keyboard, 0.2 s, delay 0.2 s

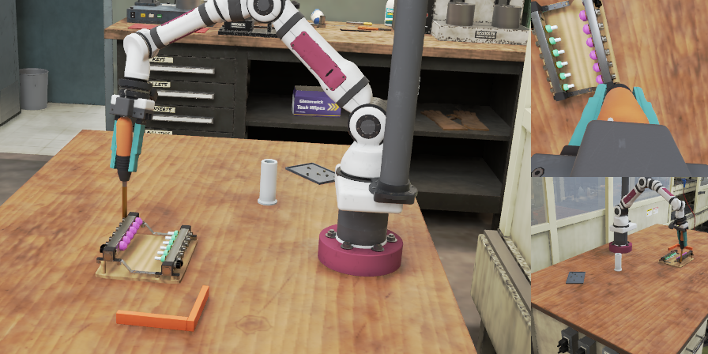R -267 491 1522, -11 96 -26, -92 0 39, 32. Camera 652, 1 31 95, 100 -5 0

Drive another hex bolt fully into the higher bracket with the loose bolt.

> f1 x32
